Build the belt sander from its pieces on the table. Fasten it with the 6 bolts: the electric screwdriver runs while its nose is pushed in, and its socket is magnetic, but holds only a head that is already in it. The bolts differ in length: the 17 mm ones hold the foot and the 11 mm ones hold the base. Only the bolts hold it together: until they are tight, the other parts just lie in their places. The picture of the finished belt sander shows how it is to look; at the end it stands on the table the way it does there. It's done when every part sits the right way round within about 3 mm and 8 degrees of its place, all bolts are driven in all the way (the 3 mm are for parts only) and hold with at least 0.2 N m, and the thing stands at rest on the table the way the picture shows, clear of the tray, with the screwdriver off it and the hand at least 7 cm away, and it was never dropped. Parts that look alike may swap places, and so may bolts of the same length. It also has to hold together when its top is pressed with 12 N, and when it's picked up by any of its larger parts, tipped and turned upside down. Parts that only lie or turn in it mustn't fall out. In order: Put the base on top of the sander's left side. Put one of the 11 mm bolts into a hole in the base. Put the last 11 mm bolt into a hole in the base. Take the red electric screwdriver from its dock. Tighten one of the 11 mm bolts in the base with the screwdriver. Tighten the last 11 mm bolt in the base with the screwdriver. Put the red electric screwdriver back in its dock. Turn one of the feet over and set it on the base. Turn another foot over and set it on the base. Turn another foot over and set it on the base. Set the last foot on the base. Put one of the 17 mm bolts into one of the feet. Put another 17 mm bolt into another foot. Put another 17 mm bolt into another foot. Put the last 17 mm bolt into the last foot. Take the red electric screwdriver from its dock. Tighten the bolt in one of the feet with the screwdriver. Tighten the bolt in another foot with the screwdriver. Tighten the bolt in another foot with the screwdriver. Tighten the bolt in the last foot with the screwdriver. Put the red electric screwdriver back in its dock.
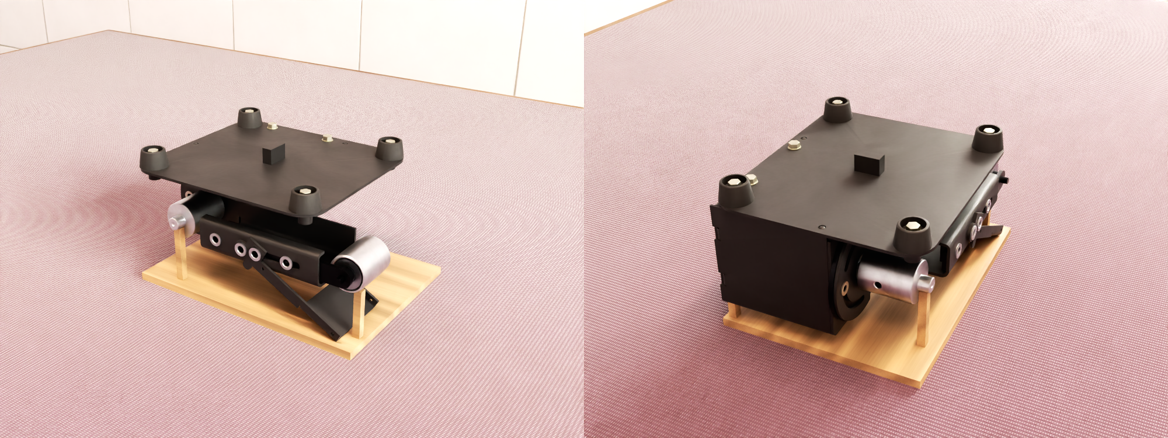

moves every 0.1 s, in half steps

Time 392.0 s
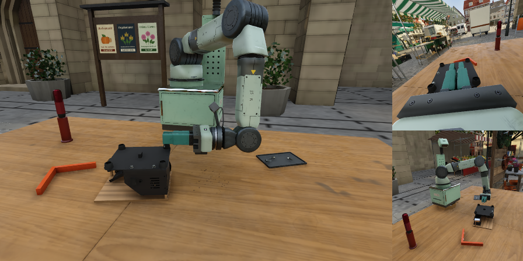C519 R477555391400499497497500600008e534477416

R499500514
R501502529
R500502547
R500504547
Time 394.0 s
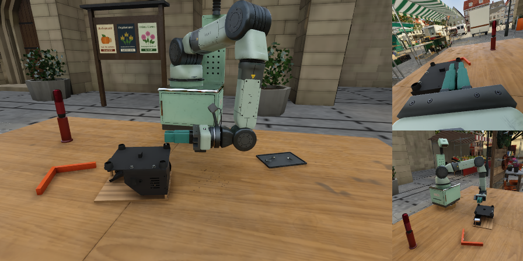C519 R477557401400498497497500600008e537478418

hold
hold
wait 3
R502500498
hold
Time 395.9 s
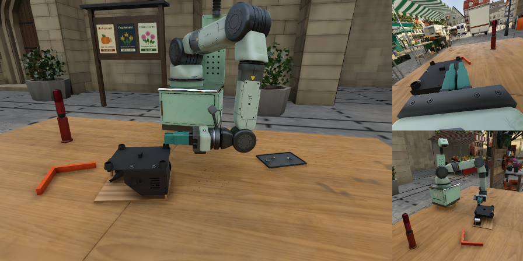C519 R477558401400498497497500600008e537479417

R504502501
hold
hold
R498502502
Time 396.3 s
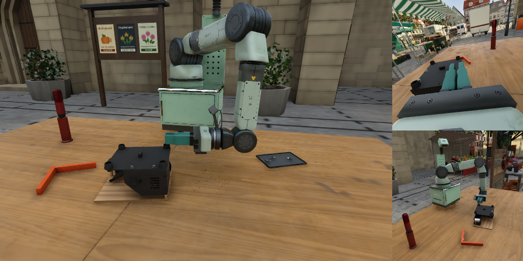C519 R477559401400499497497500600008e537479418

hold
hold
hold
hold
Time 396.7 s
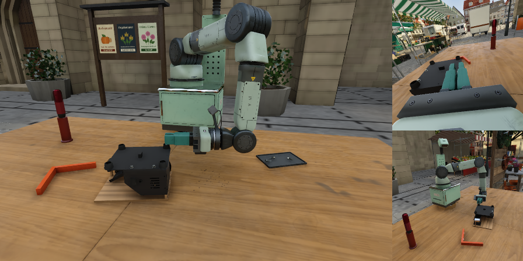C519 R477559401400499497497500600008e537480417

Re526504515
hold
hold
R498500500
R498502500
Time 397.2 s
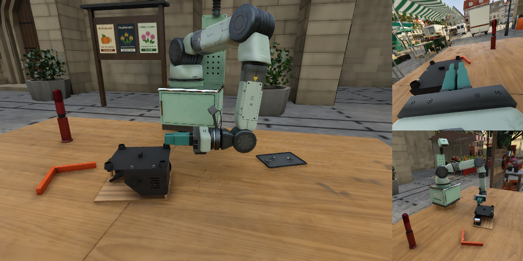C519 R477559401400499497497500600008e540480419

R498504498
R498504498
R498504500
R500504502
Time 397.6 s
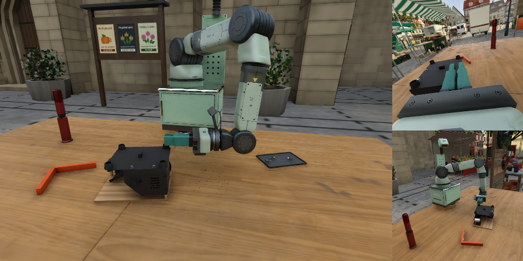C519 R477560401400498497497500600008e540481419

hold
R500500500
hold
hold
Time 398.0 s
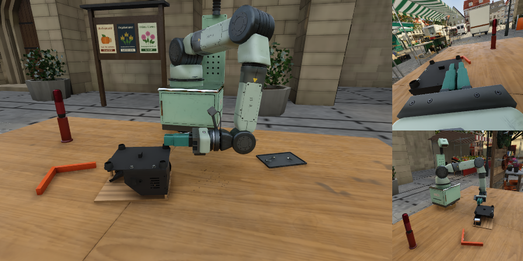C519 R477560401400498497497500600008e540481419

hold
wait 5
R500498500
hold
R500498500500500500514
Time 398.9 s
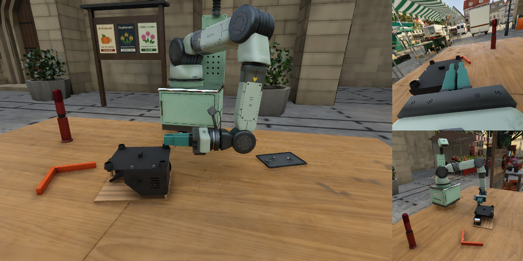C519 R477559401400499497497500600008e540481419

R500500500502500500510
hold
R500500500500500500500
hold
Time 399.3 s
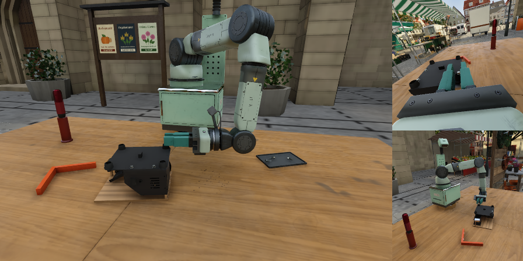C519 R477559401400499497497500600018e540481419

hold
R500498500500500500514
R502484500
R504470499
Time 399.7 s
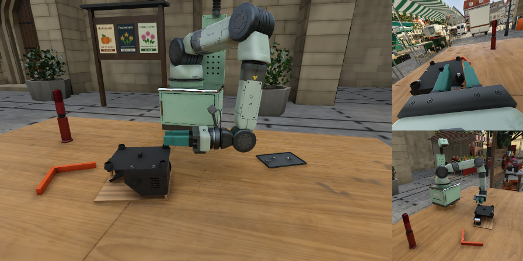C519 R477557401400499497497500600032e540480419

R510464500
R514468503
R512482502
hold
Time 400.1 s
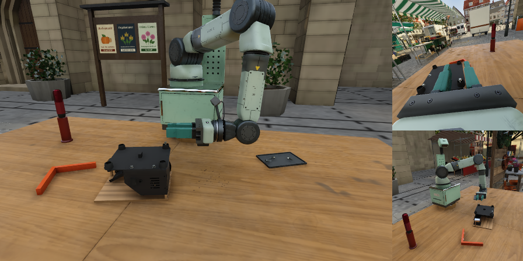C519 R479552401400499497497500600032e540474421

R500500500
hold
hold
hold
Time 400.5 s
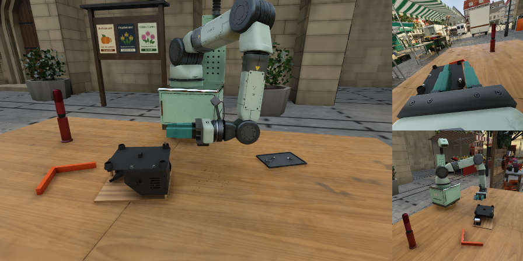C519 R479552401400499497497500600032e540474421

hold
hold
hold
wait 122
R502502500500500498494
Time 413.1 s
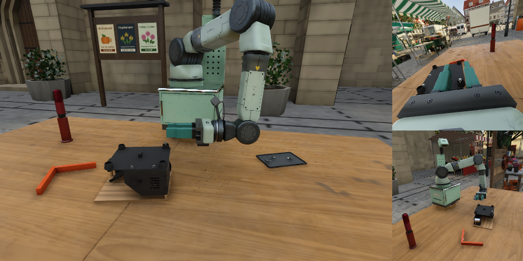C519 R479552401400499497497500600032e540474421

R508504501501500496500
R520508502499500492500
R538514503499500484500
R554520506498500475500
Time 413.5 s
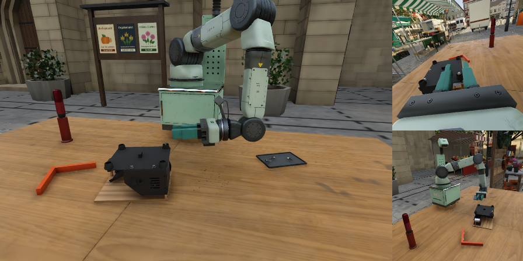C519 R484554402400507497497500600026e541472422

R568526508500500467500
R578530508499500463500
R584532509499500461500
R581532511499500461500
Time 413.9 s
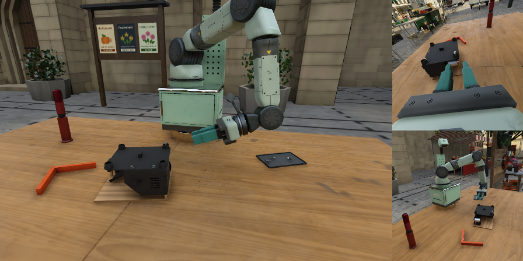C519 R500561404405532497497501600026e541465425

R581532513499500461500
R578528516499500463500
R578528520499500461500
R577530522499498461500
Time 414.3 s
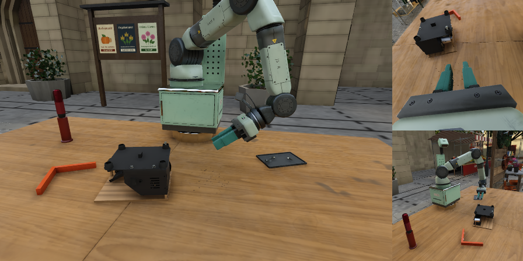C519 R517567407418556496497503600026e541459428

R577530524499498461500
R578530527499498461500
R580530529499500461500
R580530531501498462500
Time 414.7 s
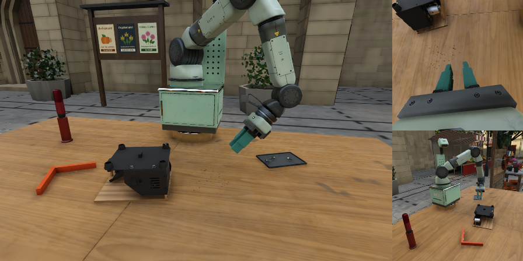C519 R531572412433574495497505600026e540454430

R580530531499498461500
R580530529499498461500
R584530530499498461500
R583528525501498464500
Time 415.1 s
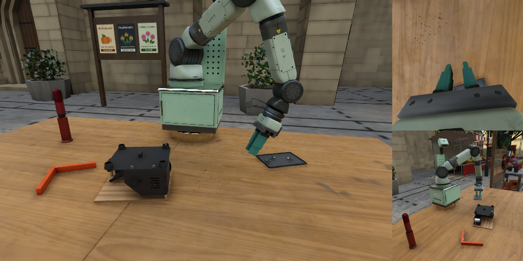C519 R550579419459591493497506600026e540452432

R575526522500498467500
R560520517499498471500
R540514513500500480500
R523508508500500488500
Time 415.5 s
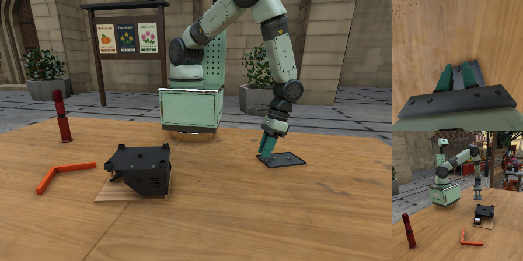C519 R561583423475596493497507600026e542452433

hold
hold
hold
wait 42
R500500500500500500486
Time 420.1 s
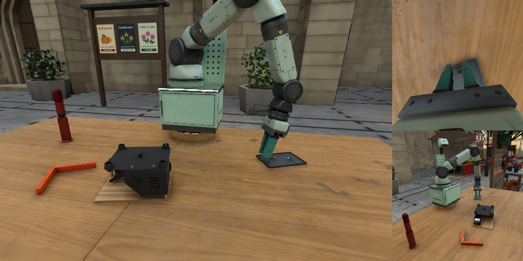C519 R562583423476597493497507600026e542452433

R500504500500502500500
R500508500500504500500
R500510500500506500500
R498510500500508500500
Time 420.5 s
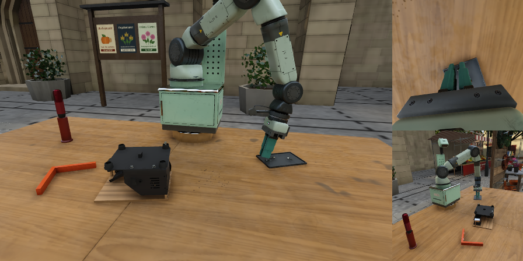C519 R562584423476597493500507600012e543453433

R498512500
R498512500500504500500
R500510500
R498510500
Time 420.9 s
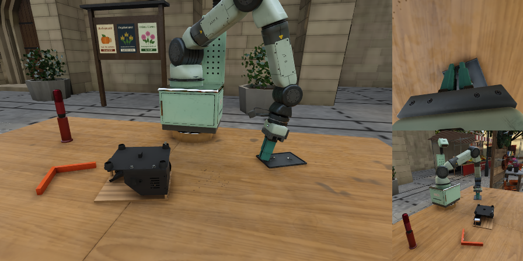C519 R561587423476597494503507600012e543455432

R500508500
R500506500
R500504498
hold
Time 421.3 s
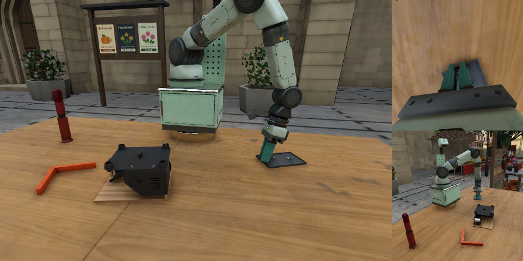C519 R561588423476597494503507600012e544456432

R500502500
hold
R500504500
hold
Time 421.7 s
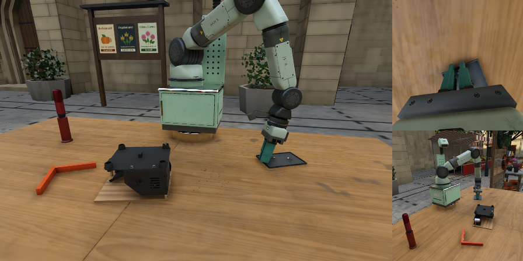C519 R561589423476597494503507600012e544457432

R502502500
R500500500
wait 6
R500500500500500500488
hold
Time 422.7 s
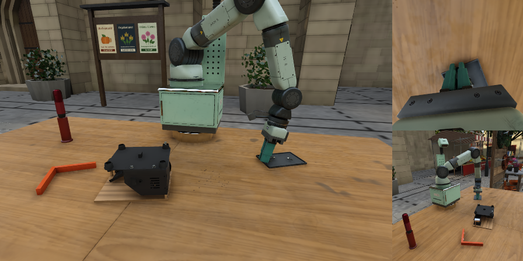C519 R561589423476597494503507600008e544457432

hold
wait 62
R500496500
R500490500
R491478492499498506500
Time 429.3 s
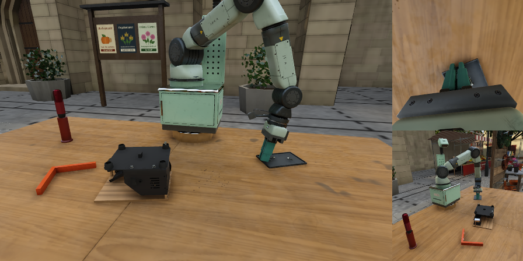C519 R561587423475597494503507600008e544456432

R477468482499496514500
R459464468500494524500
R447464458498490534500
R440466452497490538500
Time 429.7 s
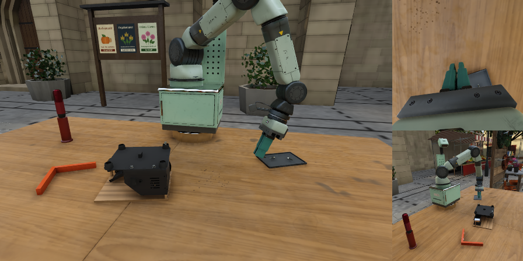C519 R552580416459591491496508600008e542454431

R436468452497488540500
R434472451495490540500
R436474450493488539500
R436476448493490537500
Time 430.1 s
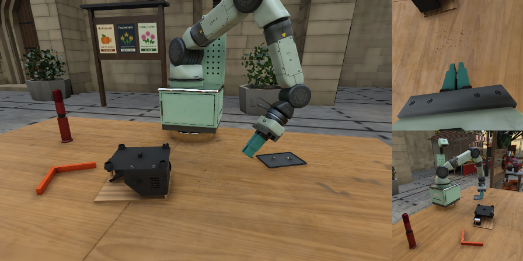C519 R539574405437576484486509599008e543456431

R434474447493488537500
R432474447491490539500
R430474447491488539500
R429472446489488539500
